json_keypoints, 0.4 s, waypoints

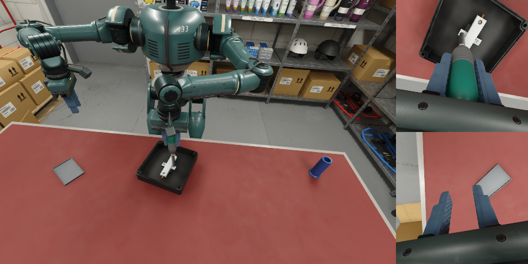R 410 -290 257, 0 0 -100, 94 35 0, 30. L 490 69 204, 0 0 -100, -1 -100 0, 30. Base. Camera 900 166 677, -70 -2 -71, -7 100 5
{"right": {"points": [409.7, -289.9, 377.0, 386.8, -299.1, 257.0, 433.4, -281.9, 257.0]}, "left": {"points": [490.1, 68.9, 324.2, 490.3, 44.5, 204.2, 490.5, 94.1, 204.3]}, "base": [0.0, 0.0, 0.000]}

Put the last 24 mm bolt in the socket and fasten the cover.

{"right": {"points": [409.6, -289.9, 377.1, 386.7, -299.1, 257.0, 433.3, -281.9, 257.1]}, "left": {"points": [490.4, 69.0, 320.2, 491.2, 59.6, 200.2, 491.3, 80.0, 200.3]}, "base": [0.0, 0.1, 0.000]}
